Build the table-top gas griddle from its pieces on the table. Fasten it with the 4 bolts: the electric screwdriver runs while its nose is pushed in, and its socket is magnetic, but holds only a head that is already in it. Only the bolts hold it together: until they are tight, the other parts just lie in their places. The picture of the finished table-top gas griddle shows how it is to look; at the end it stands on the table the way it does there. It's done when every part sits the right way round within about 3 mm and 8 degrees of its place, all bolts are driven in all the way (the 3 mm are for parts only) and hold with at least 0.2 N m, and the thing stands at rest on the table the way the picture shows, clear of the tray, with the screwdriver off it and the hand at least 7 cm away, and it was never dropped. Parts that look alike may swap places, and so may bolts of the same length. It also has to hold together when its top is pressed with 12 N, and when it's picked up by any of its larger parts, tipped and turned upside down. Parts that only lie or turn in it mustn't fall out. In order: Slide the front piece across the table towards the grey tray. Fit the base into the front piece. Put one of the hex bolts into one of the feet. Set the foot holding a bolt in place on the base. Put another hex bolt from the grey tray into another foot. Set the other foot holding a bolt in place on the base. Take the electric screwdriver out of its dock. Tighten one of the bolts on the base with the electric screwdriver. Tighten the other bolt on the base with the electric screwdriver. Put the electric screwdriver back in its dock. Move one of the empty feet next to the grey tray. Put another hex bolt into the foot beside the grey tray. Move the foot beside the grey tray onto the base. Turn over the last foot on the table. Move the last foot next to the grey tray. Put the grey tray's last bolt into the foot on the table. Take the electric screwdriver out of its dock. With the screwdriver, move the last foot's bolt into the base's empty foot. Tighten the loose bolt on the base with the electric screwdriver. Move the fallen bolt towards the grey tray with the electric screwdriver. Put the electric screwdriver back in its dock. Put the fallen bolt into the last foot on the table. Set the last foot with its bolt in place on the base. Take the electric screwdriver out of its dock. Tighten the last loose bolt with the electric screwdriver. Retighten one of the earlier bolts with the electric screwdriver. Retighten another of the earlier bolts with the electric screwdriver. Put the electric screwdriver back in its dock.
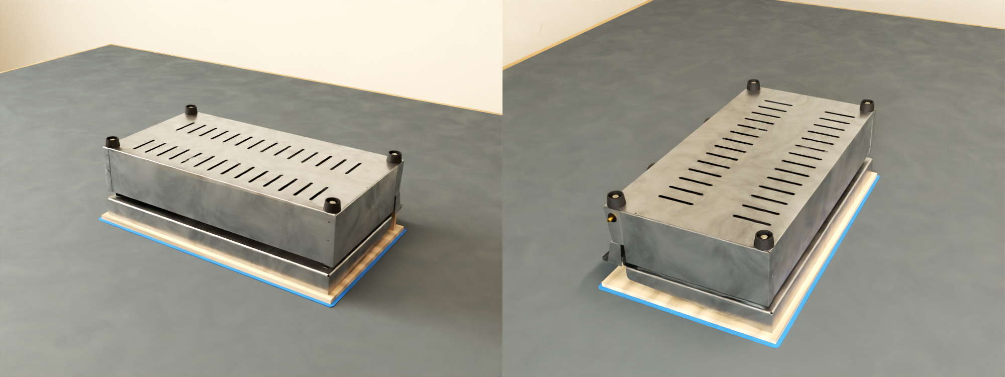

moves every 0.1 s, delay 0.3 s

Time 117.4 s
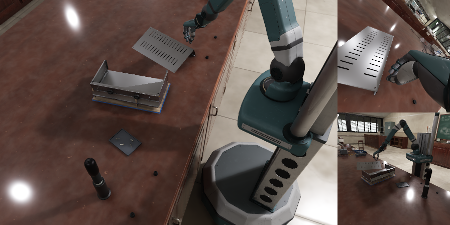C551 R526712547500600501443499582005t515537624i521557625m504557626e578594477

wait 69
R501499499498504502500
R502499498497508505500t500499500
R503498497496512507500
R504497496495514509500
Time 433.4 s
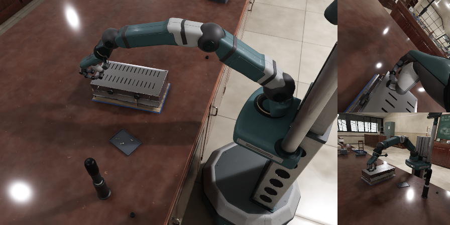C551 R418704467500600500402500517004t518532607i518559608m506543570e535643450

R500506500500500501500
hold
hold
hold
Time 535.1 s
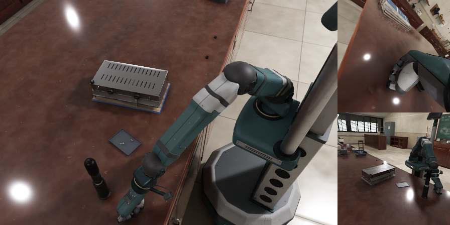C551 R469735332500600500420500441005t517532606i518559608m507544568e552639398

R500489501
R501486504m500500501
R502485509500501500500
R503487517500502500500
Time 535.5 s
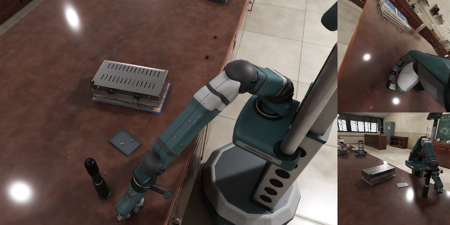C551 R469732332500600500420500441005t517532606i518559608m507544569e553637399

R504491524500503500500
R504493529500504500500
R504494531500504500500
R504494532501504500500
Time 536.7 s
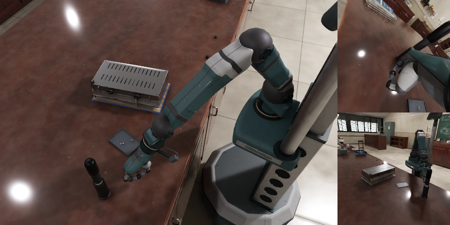C551 R475721365500600500411500454005t517532606i518559608m507544569e564621415

R505493531500505500500
R504493532500505500500
R503493533500505500500
R503493532501505500500
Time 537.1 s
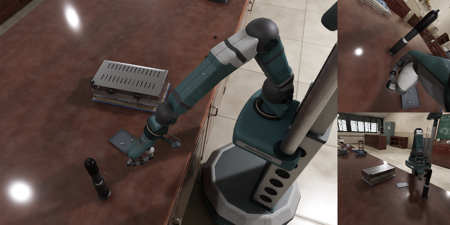C551 R476718378500600500408499461005t517532606i518559608m507544569e569617421

R504493532501505500500
R505493532500506499500
R504493532500506499500
R504493532500506500500
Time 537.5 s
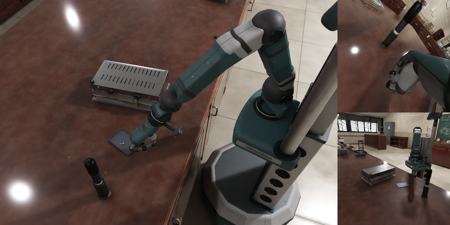C551 R478716389499600500406499467005t517532606i518559608m507544569e573614426

R504493532500506500500
R504493532500506500500
R504494532500506500500
R504494533500507500500
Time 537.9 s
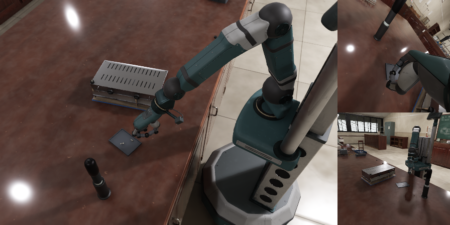C551 R480713402500600500403500475005t517532606i518559608m507544569e579612431

R505494533500507500500
R505494533501507499500
R504494533501506499500
R505494533501507500500
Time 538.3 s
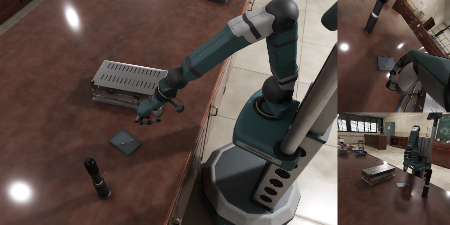C551 R482710414499600500401499485005t517532606i518559608m507544569e583610434

R505493533500507500500
R505493533500507500500
R505493532500507500500
R505493532500507500500
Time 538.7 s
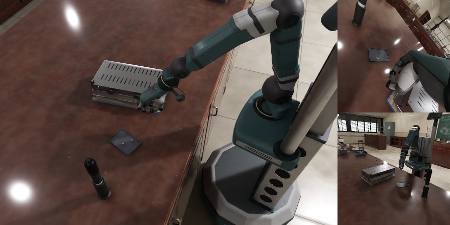C551 R484707427500600500400500495005t517532606i518559608m507544569e588609437

R505494532500507500500
R505494532500507500500t500501500
R504494531500507500500i500499500
R500501497500499500500
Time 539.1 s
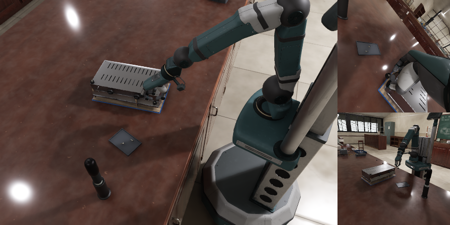C551 R486705439500600500400500505003t517532606i518557607m507544569e591608438

Rt500501500i500499500
hold
Ri500499500
Rt500501500
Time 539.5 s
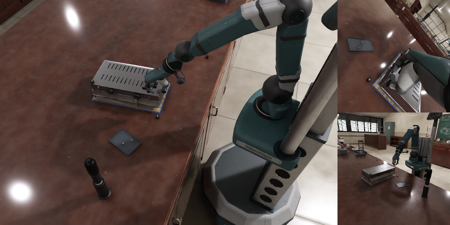C551 R486705441500600500400500507002t517533606i519556607m507544569e592608438

R499500499i500499500
Rt500501500
Rt500501500i500499500
Ri500499500
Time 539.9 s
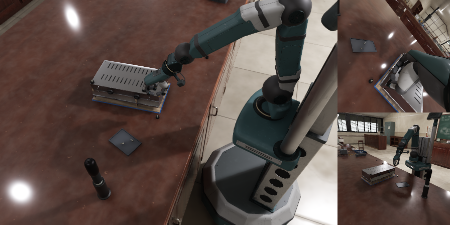C551 R486704442500600500400500507000t517534606i519555607m507544569e592608438

Rt500501500i500499500
Rt500501500i500499500
Rt500501500
Rt500501500i500499500
Rt500501500
hold
Rt500501500i500499500
hold
Rt500501500
Ri500499500
Rt500501500
hold
Rt500501500i500499500
hold
Rt500501499
Rt500501499i500499499
hold
Rt500501500
hold
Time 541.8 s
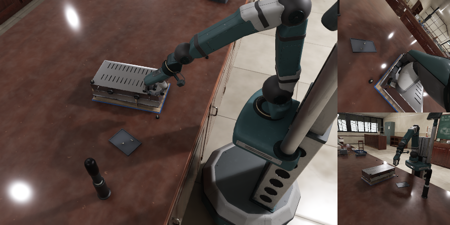C551 R486704442500600500400500507000t518538606i519551608m507544569e592608438

Ri500499500
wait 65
R500498500t500498500i500503500m500500502
R500497500t500493501i499511500
R500495500t499489502i498515500m500499503
R501495500t499490500i498512500m499500503
R501496500
hold
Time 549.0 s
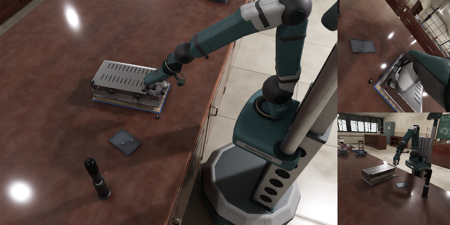C551 R486703442500600500400500507005t518532607i518561608m507543572e592608438

Rm500500501
hold
hold
hold
hold
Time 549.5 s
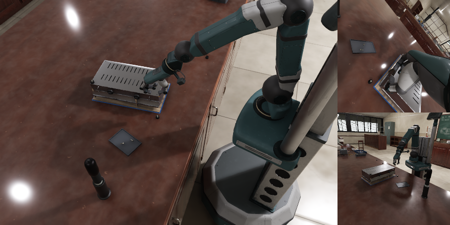C551 R486702441500600500400500507014t517526606i517567608m506543574e593608438

R500505499502497500500
R500510498504493500500
R501516495507490501500
R501519494508487501500
R501521494509486501500
R500522494509486501500
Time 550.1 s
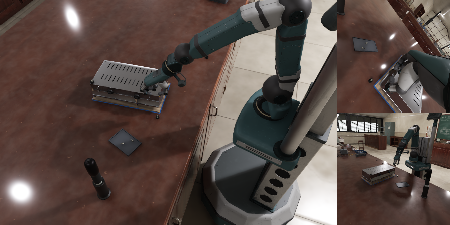C551 R486707440498600507400499496014t517526606i517567608m506543574e591608438

R501521494509487501500
R502521495508488501500
R502523496506491501500
R501526498504495501500
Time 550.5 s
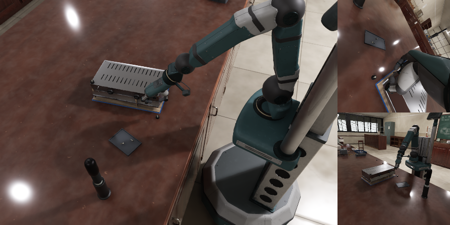C551 R487716439495598519403500476014t517526606i517567608m506543574e586609438

R501524499
R500518499
R500511499500500500500
hold
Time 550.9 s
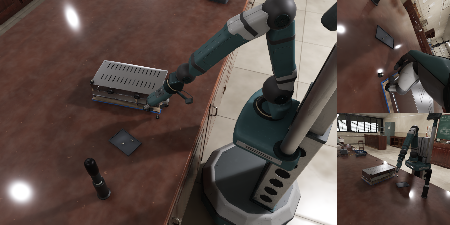C551 R487725438493597523405500470014t517526606i517567608m506543574e580611438

hold
hold
hold
hold
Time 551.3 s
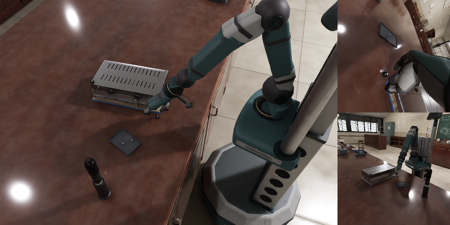C551 R487728438493597523405500470014t517526606i517567608m506543574e578612438

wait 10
R500501500
R500507500
R501512500
R501514500
R501512500
R500510500
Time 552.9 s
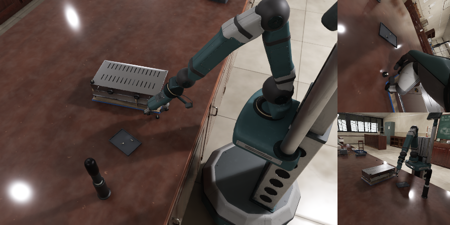C551 R487730438493597523405500470014t517526606i517567608m506543574e576612438

R500509500
R500506500
hold
hold
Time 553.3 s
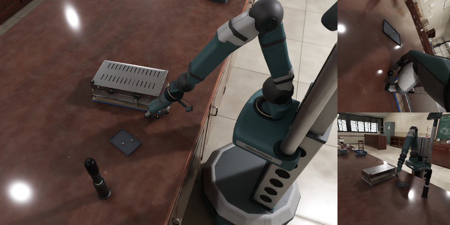C551 R487734438493597523405500470014t517526606i517567608m506543574e572614438

R500500500
hold
Rt500501500i500499500
Rt501505500i501495500
hold
Ri500495500
Rt500502500i500495500
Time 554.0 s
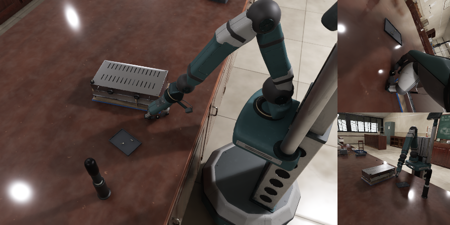C551 R487735438493597523405500470010t517529606i518565608m506543574e572614438

Ri500495500
Rt500502500i501495500
Ri500500501
Rt500500499i500499499m500500499
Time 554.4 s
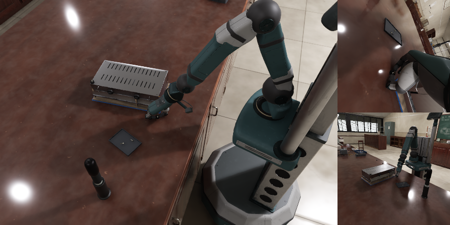C551 R487735438493597523405500470005t518532606i518560608m506543574e572614438

Rt500500499m500500497
R500501500t500502499i500497499
Rm500500497
Rm500500497
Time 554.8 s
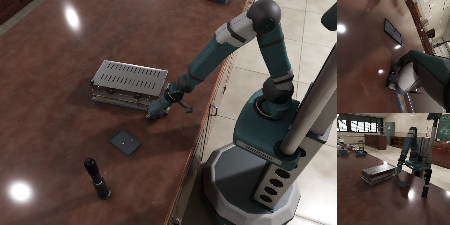C551 R487735438493597523405500470005t517532606i518559607m506543573e572614438

R500501500
Rm500500498
hold
hold
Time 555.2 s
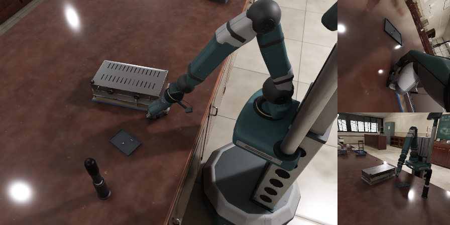C551 R487735438492597523405500470004t517533606i518559608m506543569e572614438

hold
hold
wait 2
R500499500
R499497501
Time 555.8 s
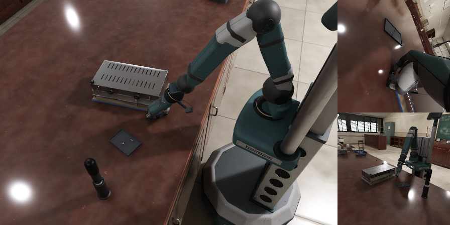C551 R487735438492597523405500470004t517533606i518559608m506543568e572614438

R499495501
R500494501m500500501
R501493500t501500500
R501491500
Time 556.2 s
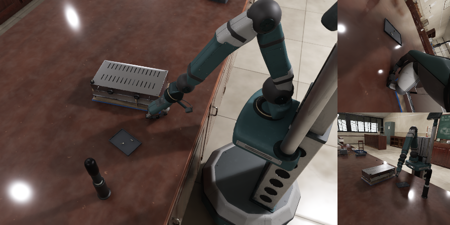C551 R487734438493597523405500470003t518533606i518559608m506543568e573614438

R500488500
R500485500t499500499
R500483500
R500481500
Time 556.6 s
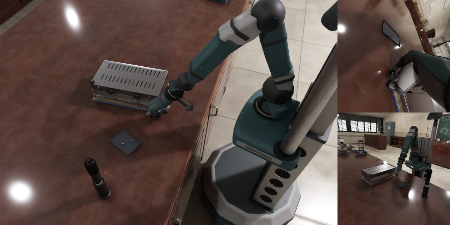C551 R487730438493597523405500470004t518532607i518559608m506543569e576612438

R500480500t500501500i500498499m500500501
R500481500
R500481501
R500480501
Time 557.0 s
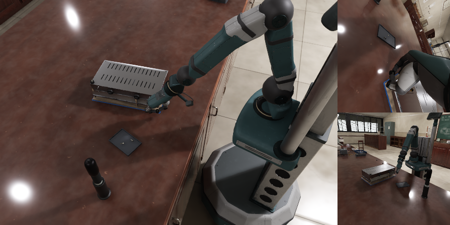C551 R487723438492597523405500470004t518532606i518559608m506543569e582610438

R500479500
R500479500
R500480500
R500480500
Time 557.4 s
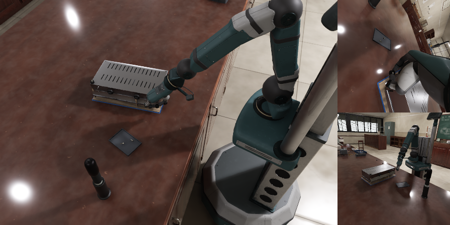C551 R487714438492597523405500470004t518532607i518559608m506543570e587609438

R499481502
R500483506500501500500
R500489510500502500500
R500494514500503500500
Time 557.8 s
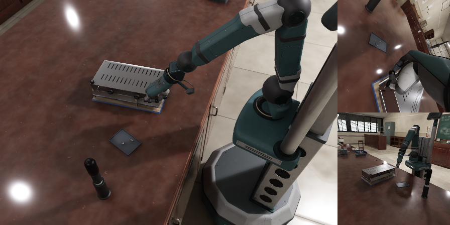C551 R487706438492597523405500470004t518532607i518559608m506543570e592608438

R499499516500504500500
R499500517500504500500
R499500517501504500500
R499500517501503500500
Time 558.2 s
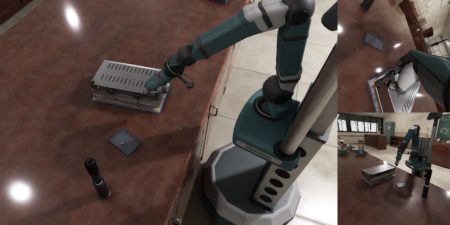C551 R487703444494597524403500475004t518532607i518559608m506543570e594608438

R500502515501503500500
R500505512500503500500
R500507507
R500509503
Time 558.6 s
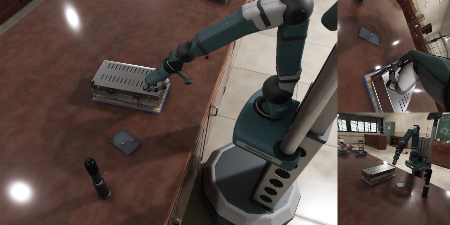C551 R487704450495597524402500479004t518532607i518559608m506543570e593608439

R500507501
hold
hold
hold
